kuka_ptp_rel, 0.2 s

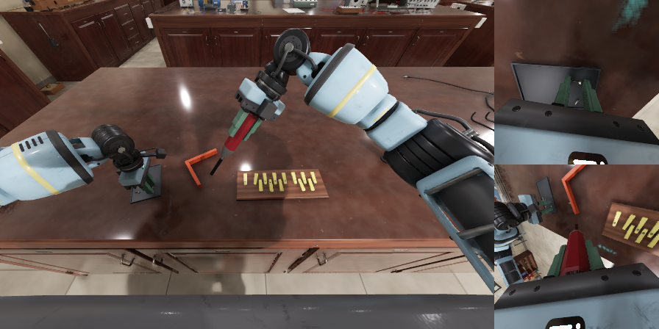R joints 110 15 -65 73 -76 88 36, 552 20 222, -22 55 -81, 30 -75 -59, 33. L joints 99 56 -82 97 -103 82 -40, 518 331 16, 0 0 -100, -99 -15 0, 23. Torso joints 371. Base. Head 0 50. Camera 204 0 508, 64 0 -77, 0 -100 0

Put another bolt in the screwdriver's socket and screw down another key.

R: GRIP(0.0)
L: PTP_REL {A1 0.32, A2 -0.14, A3 -0.13, A4 0.15, A5 -0.22, A6 0.52, A7 -0.18}
